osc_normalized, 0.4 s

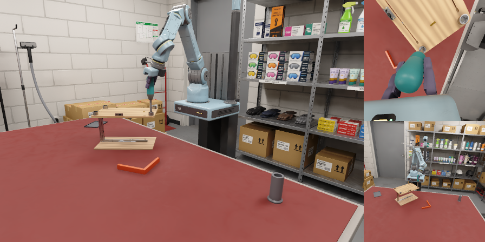R 543 145 324, 12 -32 -94, -93 -37 0, 34. Base. Camera 1227 1086 450, -66 -70 -26, -73 68 1

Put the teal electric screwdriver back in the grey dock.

[-0.003, -0.004, 0.024, -0.009, -0.003, 0.015, 1.00, 0.000, 0.000, 0.000]
